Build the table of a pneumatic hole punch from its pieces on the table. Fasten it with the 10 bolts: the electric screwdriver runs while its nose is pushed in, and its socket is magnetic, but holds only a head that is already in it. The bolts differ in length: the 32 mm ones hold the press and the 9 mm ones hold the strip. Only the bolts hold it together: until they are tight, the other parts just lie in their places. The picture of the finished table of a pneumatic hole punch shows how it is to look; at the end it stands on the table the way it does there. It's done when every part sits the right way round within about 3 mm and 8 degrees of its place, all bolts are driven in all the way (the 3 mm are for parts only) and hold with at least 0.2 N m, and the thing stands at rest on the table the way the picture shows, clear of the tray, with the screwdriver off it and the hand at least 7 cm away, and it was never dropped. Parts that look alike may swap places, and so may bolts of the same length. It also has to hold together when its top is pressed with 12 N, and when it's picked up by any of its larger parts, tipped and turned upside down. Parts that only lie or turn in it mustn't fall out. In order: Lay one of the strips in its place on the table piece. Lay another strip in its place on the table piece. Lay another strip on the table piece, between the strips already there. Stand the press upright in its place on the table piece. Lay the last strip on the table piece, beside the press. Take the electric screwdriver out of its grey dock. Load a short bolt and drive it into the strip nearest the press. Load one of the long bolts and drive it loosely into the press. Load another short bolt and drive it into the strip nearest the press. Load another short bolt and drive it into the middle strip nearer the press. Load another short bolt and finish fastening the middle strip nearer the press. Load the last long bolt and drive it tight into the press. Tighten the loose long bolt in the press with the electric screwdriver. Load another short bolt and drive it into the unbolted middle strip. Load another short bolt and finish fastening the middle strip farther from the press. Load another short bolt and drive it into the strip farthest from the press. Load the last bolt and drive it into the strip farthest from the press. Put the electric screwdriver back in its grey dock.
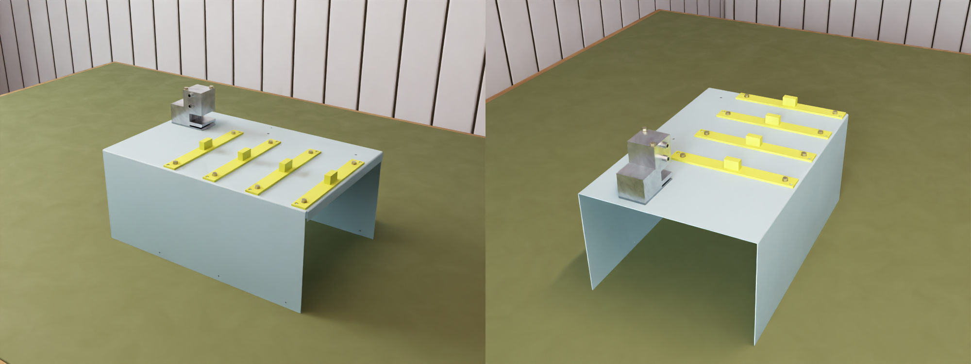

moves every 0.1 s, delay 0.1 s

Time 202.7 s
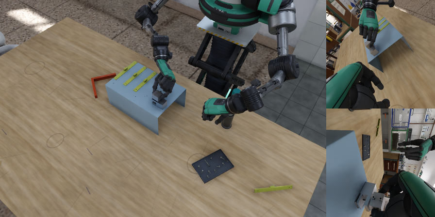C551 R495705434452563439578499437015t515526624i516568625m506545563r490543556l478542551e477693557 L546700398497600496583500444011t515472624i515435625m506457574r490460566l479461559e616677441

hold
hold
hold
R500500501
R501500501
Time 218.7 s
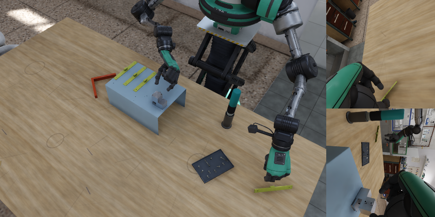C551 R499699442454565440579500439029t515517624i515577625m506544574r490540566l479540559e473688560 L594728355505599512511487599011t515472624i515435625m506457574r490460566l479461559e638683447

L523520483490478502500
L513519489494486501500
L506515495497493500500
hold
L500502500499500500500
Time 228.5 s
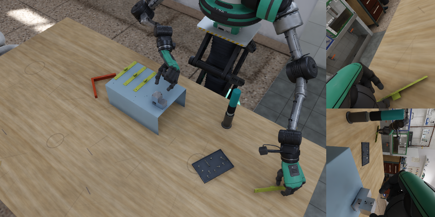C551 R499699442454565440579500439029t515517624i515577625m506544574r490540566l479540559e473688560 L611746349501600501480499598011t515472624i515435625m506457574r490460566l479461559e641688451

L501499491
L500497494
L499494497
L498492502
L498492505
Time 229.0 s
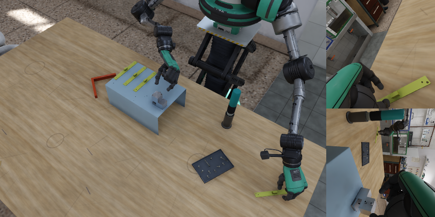C551 R499699442454565440579500439029t515517624i515577625m506544574r490540566l479540559e473688560 L611746345501600501480499598011t515472624i515435625m506457574r490460566l479461559e637686448

L499495504
hold
hold
hold
hold
hold
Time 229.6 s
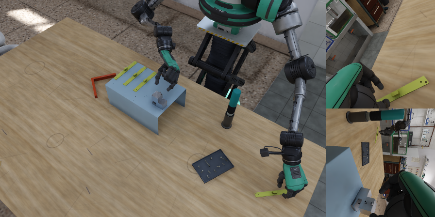C551 R499699442454565440579500439029t515517624i515577625m506544574r490540566l479540559e473688560 L610744346501600501480499598011t515472624i515435625m506457574r490460566l479461559e638687449

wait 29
L499500501
L495501501
L490502500t500498500i500501500
L489506500t500496499i500503499m500500499r500500499
L491510501i501504499m500500497r500500497l500499498
L495511502t500496499l501500497
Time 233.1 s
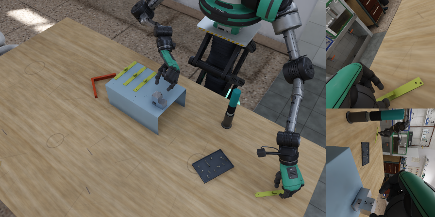C551 R499699442454565440579500439029t515517624i515577625m506544574r490540566l479540559e473688560 L607745346501600501480499598009t515470624i515436625m506457574r490460566l479461559e636687449

L497508501500500501500t500498500m500500497r500500497l501500497
L499505501i500501500m500500497r500500497l501500498
Lm500500497r500499498l500499498
Lt500499500i500501500r500499498
Lm500499498l500499499
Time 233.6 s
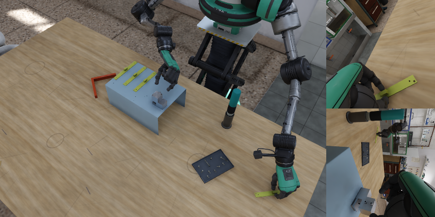C551 R499699442454565440579500439029t515517624i515577625m506544574r490540566l479540559e473688560 L606749347500600501480499598004t515467623i516439624m507457569r490460561l479460555e635688449

Li500501500r500499499
Lt500499500
Lt500499500
Lt500499500i500501500
Lt500499500
Lt500499500i500501500
Lt500499500i500501500
Lt500499500
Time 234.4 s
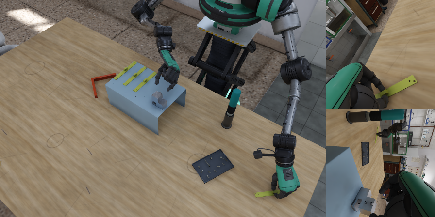C551 R499699442454565440579500439029t515517624i515577625m506544574r490540566l479540559e473688560 L606749347500600501480499598002t515465623i516441624m507456567r490459560l479460555e635688449

Lt500499500i500501500
Lt500499500i500502500
Lt500499500
hold
L500499500t500498500i500502500
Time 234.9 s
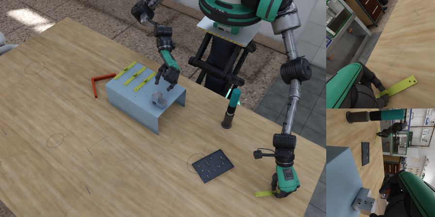C551 R499699442454565440579500439029t515517624i515577625m506544574r490540566l479540559e473688560 L606749347500600501480499598000t516464623i516442625m507456567r490459560l479460555e635688449

hold
L500498500
Lt500497499i500503499
hold
L500500500
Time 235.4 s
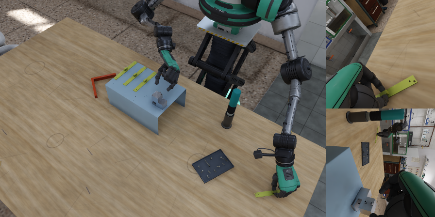C551 R499699442454565440579500439029t515517624i515577625m506544574r490540566l479540559e473688560 L606748347500600501480499598000t515463624i516443625m507456567r490459560l479460555e635688449

hold
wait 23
Lt500498500
hold
R500496500 L500497500
R500490500500501500500 L499490500t500497499
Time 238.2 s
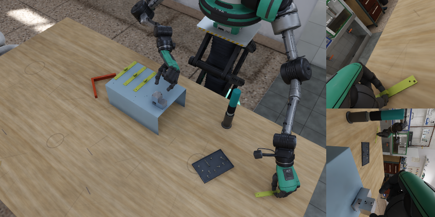C551 R499699442454565440579500439029t515517624i515577625m506544574r490540566l479540559e473688560 L606748347500600501480499598000t515463624i516443625m507456567r490459560l479460555e635688449

R499485501500505497500 L496482503500501500500i501503499
R497485504501511493500 L490477509502505500500
R494487506502516490500 L484476515503508500500
R493492506502518489500 L480480518504510501500i500503499
R491496508502520488500 L476486521504512501500e510498503
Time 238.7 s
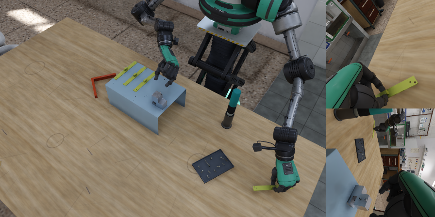C551 R498694443452570447570495429029t515517624i515577625m506544574r490540566l479540559e473689558 L602740350500600503486497599000t515463624i517443625m507456567r490459560l479460555e638687450

R487499511502522486500 L472486525505515501500
R484498513502523485500 L470486528505516501500
R483499515502521487500 L472486526505515501500
R481498518502519488500 L473486524504514501500
R476498522503520487500 L471485525504515501500
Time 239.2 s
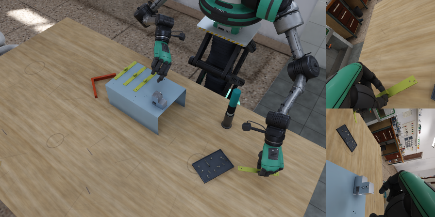C551 R491693450455583467536484408029t515517624i515577625m506544574r490540566l479540559e476692559 L588732363501599510511490599000t515463624i516443625m507456567r490459560l479460555e643687451

R471498525503522487500 L467484528504517501500
R470497527503521487500 L464482531504519502500
R471496526502518489500 L463481532503520502500
R473497523502515491500 L465481532503519502500
R473499522502514492500 L468483529503518501500
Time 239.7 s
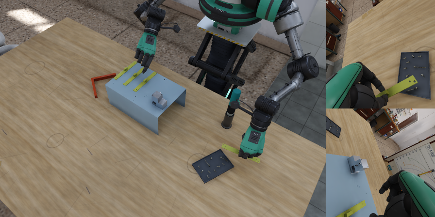C551 R479692462466592483501483401029t515517624i515577625m506544574r490540566l479540559e475693566 L574725377503599515537485592000t515463624i516443625m507456567r490459560l479460555e642688451

R469499524502515491500 L472487524502516501500
R465499529502516490500 L472488523501515501500
R463499533502517489500 L470487526502516502500
R463498535502517489500 L467484530502519502500
R461498534502517490500 L465483534501521502500
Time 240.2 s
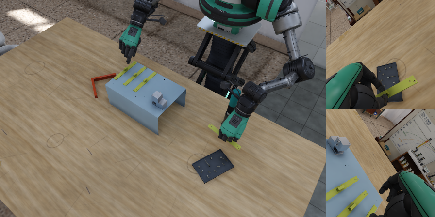C551 R463692476479598493472488405029t515517624i515577625m506544574r490540566l479540559e474691576 L558717392506598517563483576000t515463624i516443625m507456567r490459560l479460555e637688450

R462498533503515490500 L464483535500521502500
R464500531502514491500 L464484534500522502500
R470500527502512493500 L466484531500521502500
R478500520501508495500 L470484527500518502500
R487499512501505497500 L474485526500516502500
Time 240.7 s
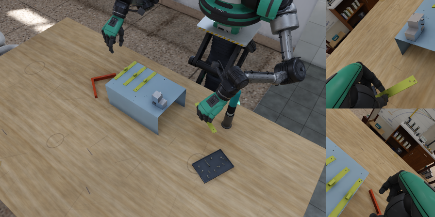C551 R444692495497600500444498417029t515517624i515577625m506544574r490540566l479540559e473689586 L539708411509599514589485544000t515463624i516443625m507456567r490459560l479460555e627688448

L475486525500516502500
R499499501 L472486528500517503500
L467485533500520503500
L464485536499522503500
L464484535498522503500
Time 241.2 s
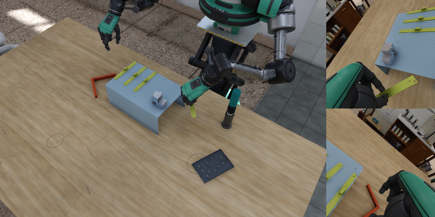C551 R440692498500600501440501420029t515517624i515577625m506544574r490540566l479540559e473688588 L525701426509599511598489514000t515463624i516443625m507456567r490459560l479460555e615687447

L467486530498520503500
L472488525499517503500
L473492522499516503500
L470495525498518504500
L467502530498520504500
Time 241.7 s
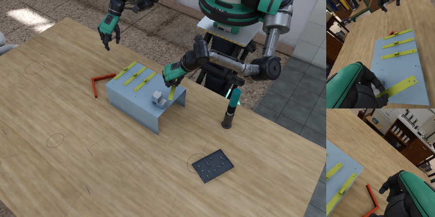C551 R440692498500600501440501420029t515517624i515577625m506544574r490540566l479540559e473688588 L509694441507600505598494479000t515463624i516443625m507456567r490459560l479460555e600683448

L467516533498520504500
L471528530498518504500
L478534523498515503500
L485531515499510503500
L492525507499505502500
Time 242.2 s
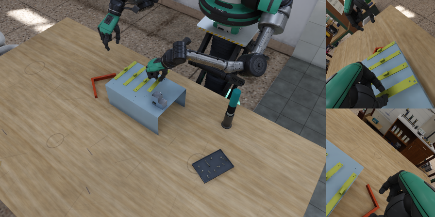C551 R440692498500600501440501420029t515517624i515577625m506544574r490540566l479540559e473688588 L494704455502600500586498449000t515463624i516443625m507456567r490459560l479460555e588684454

L497516501500502501500
L500507500
L500501500
hold
hold
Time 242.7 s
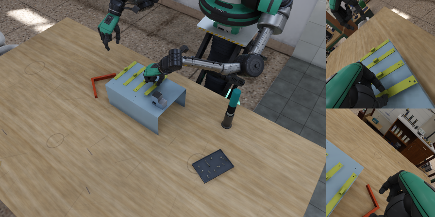C551 R440692498500600501440501420029t515517624i515577625m506544574r490540566l479540559e473688588 L491711457501600500583499444000t515463624i516443625m507456567r490459560l479460555e587686456

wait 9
L500501499499500501500
L500505498497499502500
L500507498496498502500
L500506499
hold
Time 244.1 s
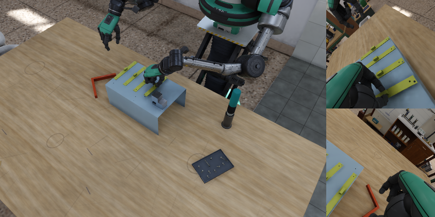C551 R440692498500600501440501420029t515517624i515577625m506544574r490540566l479540559e473688588 L491713456499600496584499446000t515463624i516443625m507456567r490459560l479460555e589687456

L501501501
L500501501
L499501499
hold
L500500500
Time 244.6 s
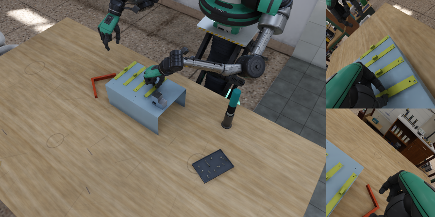C551 R440692498500600501440501420029t515517624i515577625m506544574r490540566l479540559e473688588 L491714456498600496584499446000t515463624i516443625m507456567r490459560l479460555e589688456

L501500501
L501500498
hold
L501499500
L502500502
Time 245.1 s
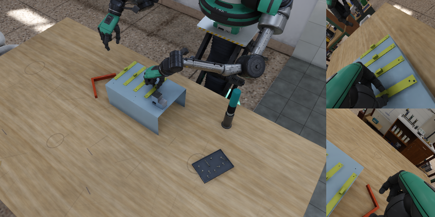C551 R440692498500600501440501420029t515517624i515577625m506544574r490540566l479540559e473688588 L491714455498600496584499446000t515463624i516443625m507456567r490459560l479460555e589688456

L502501500
hold
hold
L500500500
L499500501t501497499
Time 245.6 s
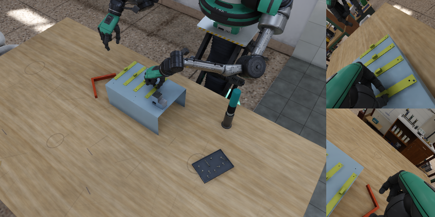C551 R440692498500600501440501420029t515517624i515577625m506544574r490540566l479540559e473688588 L492714455498600496584499446000t515463624i516443625m507456567r490459560l479460555e589688456

L498500502
hold
hold
L501500500
L502500500
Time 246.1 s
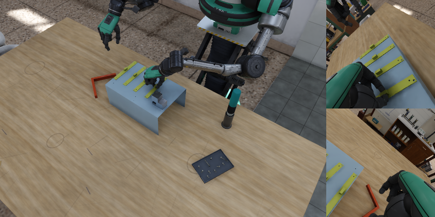C551 R440692498500600501440501420029t515517624i515577625m506544574r490540566l479540559e473688588 L491715456498600496584499446000t516463623i516443625m507456567r490459560l479460555e589688456

hold
Lt500497499
L500500500
L499500501
L499500501
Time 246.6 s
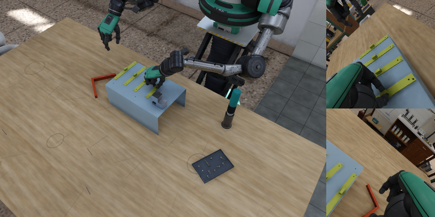C551 R440692498500600501440501420029t515517624i515577625m506544574r490540566l479540559e473688588 L492715456498600496584499446000t516463623i516443625m507456567r490459560l479460555e589688456

hold
hold
hold
hold
hold
hold
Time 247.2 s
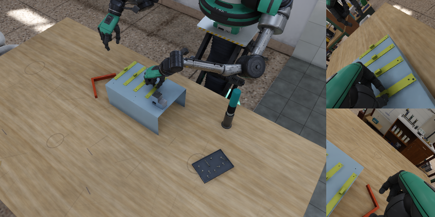C551 R440692498500600501440501420029t515517624i515577625m506544574r490540566l479540559e473688588 L491715456498600496584499446000t516463623i516443625m507456567r490459560l479460555e589688456

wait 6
L500499500
L500496499
L500494499
L500492500
L500493501
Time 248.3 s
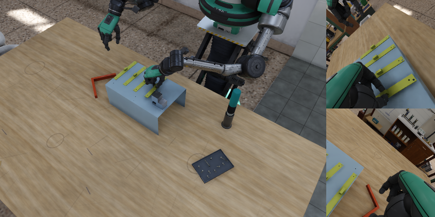C551 R440692498500600501440501420029t515517624i515577625m506544574r490540566l479540559e473688588 L491713456498600496584499446000t516463623i516443625m507456567r490459560l479460555e589688456

hold
hold
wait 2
Lt499497500
hold
hold
